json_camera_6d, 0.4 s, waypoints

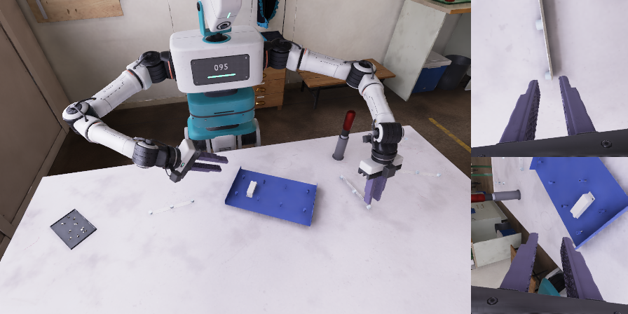R -50 24 891, 76 12 64, -54 67 51, 32. L 477 143 922, 9 83 55, 94 -26 24, 28. Base. Camera 801, -4 -74 -68
{"right": {"position": [-0.050, 0.024, 0.891], "rotation": [0.365, 0.732, -0.575, -0.536, 0.670, 0.513], "gripper": 0.032}, "left": {"position": [0.477, 0.143, 0.922], "rotation": [-0.339, -0.492, 0.802, 0.936, -0.262, 0.235], "gripper": 0.028}, "base": [0.000, 0.000, 0.000]}

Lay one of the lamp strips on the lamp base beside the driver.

{"right": {"position": [-0.050, 0.024, 0.891], "rotation": [0.365, 0.732, -0.575, -0.536, 0.670, 0.513], "gripper": 0.032}, "left": {"position": [0.477, 0.171, 0.948], "rotation": [-0.339, -0.492, 0.802, 0.936, -0.262, 0.235], "gripper": 0.028}, "base": [0.000, 0.000, 0.000]}
